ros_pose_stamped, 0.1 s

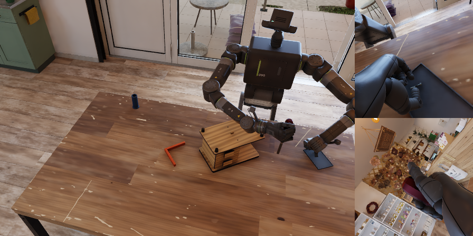R 580 130 1185, -35 89 28, 94 33 11, 0, tips 66 97 77, 21 33 81, 5 28 67, -11 26 61, -27 36 71. L 327 332 775, -5 27 -96, 98 19 0, 9, tips 17 -29 106, 18 -62 107, 6 -43 74, -10 -40 66, -21 -39 60. Base. Camera 1574 -128 2065, -70 -20 -69, -27 96 -1
right_pose: {position: {x: 0.5799, y: 0.1305, z: 1.1846}, orientation: {x: -0.310, y: -0.514, z: -0.486, w: 0.635}}
right_gripper: {position: 0.0000}
right_thumb: {thumb_x: 0.0663, thumb_y: 0.0965, thumb_z: 0.0767}
right_index: {index_x: 0.0207, index_y: 0.0332, index_z: 0.0808}
right_middle: {middle_x: 0.0050, middle_y: 0.0277, middle_z: 0.0667}
right_ring: {ring_x: -0.0111, ring_y: 0.0263, ring_z: 0.0614}
right_little: {little_x: -0.0269, little_y: 0.0362, little_z: 0.0709}
left_pose: {position: {x: 0.3270, y: 0.3319, z: 0.7749}, orientation: {x: -0.631, y: -0.763, z: -0.089, w: 0.107}}
left_gripper: {position: 0.0090}
left_thumb: {thumb_x: 0.0169, thumb_y: -0.0288, thumb_z: 0.1065}
left_index: {index_x: 0.0178, index_y: -0.0623, index_z: 0.1075}
left_middle: {middle_x: 0.0062, middle_y: -0.0433, middle_z: 0.0742}
left_ring: {ring_x: -0.0098, ring_y: -0.0400, ring_z: 0.0657}
left_little: {little_x: -0.0214, little_y: -0.0391, little_z: 0.0596}
base: {forward: 0.0000, left: 0.0000, turn_left: 0.000}

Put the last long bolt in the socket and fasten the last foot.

right_pose: {position: {x: 0.5796, y: 0.1306, z: 1.1852}, orientation: {x: -0.311, y: -0.515, z: -0.485, w: 0.634}}
right_thumb: {thumb_x: 0.0644, thumb_y: 0.0952, thumb_z: 0.0803}
right_index: {index_x: 0.0210, index_y: 0.0330, index_z: 0.0754}
right_middle: {middle_x: 0.0051, middle_y: 0.0287, middle_z: 0.0598}
right_ring: {ring_x: -0.0111, ring_y: 0.0282, ring_z: 0.0563}
right_little: {little_x: -0.0269, little_y: 0.0366, little_z: 0.0673}
left_pose: {position: {x: 0.3256, y: 0.3354, z: 0.7674}, orientation: {x: -0.631, y: -0.763, z: -0.089, w: 0.107}}
left_gripper: {position: 0.0000}
left_thumb: {thumb_x: 0.0185, thumb_y: -0.0397, thumb_z: 0.1010}
left_index: {index_x: 0.0204, index_y: -0.0484, index_z: 0.1009}
left_middle: {middle_x: 0.0062, middle_y: -0.0433, middle_z: 0.0718}
left_ring: {ring_x: -0.0098, ring_y: -0.0400, ring_z: 0.0632}
left_little: {little_x: -0.0209, little_y: -0.0391, little_z: 0.0571}
base: {forward: -0.0002, left: -0.0001, turn_left: 0.000}
